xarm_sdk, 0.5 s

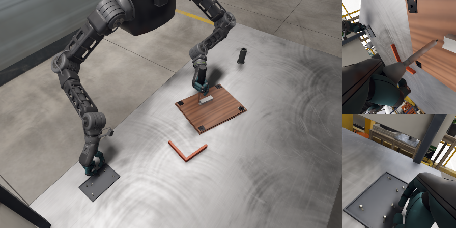R 374 -668 17, 25 5 -97, 19 -98 0, 6, tips 17 32 106, 18 62 108, 6 44 74, -10 40 66. L 502 -76 149, 97 -8 -25, 16 93 33, 0, tips 37 -64 103, 20 -34 73, 5 -34 72, -9 -30 68. Base. Camera 936 -801 962, -45 47 -76, 72 69 0
right.set_servo_cartesian([374.2, -668.4, 16.6, -179.9, -14.9, 11.2])
right.set_gripper_position(54)
right.move_thumb(17.4, 31.7, 106.4)
right.move_index(18.3, 62.0, 108.4)
right.move_middle(6.2, 43.6, 74.1)
right.move_ring(-9.9, 40.0, 66.2)
left.set_servo_cartesian([502.2, -76.1, 148.7, 126.8, 65.6, 119.7])
left.set_gripper_position(0)
left.move_thumb(37.0, -63.8, 103.3)
left.move_index(19.6, -34.4, 72.7)
left.move_middle(5.3, -34.1, 71.7)
left.move_ring(-8.9, -29.7, 67.9)
base.move(0.0, 0.0, 0.0)

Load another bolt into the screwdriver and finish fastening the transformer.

right.set_servo_cartesian([374.5, -668.4, 16.7, -179.9, -15.0, 11.2])
right.set_gripper_position(56)
right.move_thumb(17.5, 31.8, 106.5)
right.move_index(18.3, 62.1, 108.3)
right.move_middle(6.2, 43.6, 74.2)
right.move_ring(-9.9, 40.5, 65.6)
left.set_servo_cartesian([508.6, -71.7, 139.4, 127.9, 66.4, 120.5])
left.move_thumb(34.4, -74.1, 96.7)
left.move_index(20.6, -43.4, 55.7)
left.move_middle(6.2, -44.1, 52.7)
left.move_ring(-9.3, -41.7, 47.5)
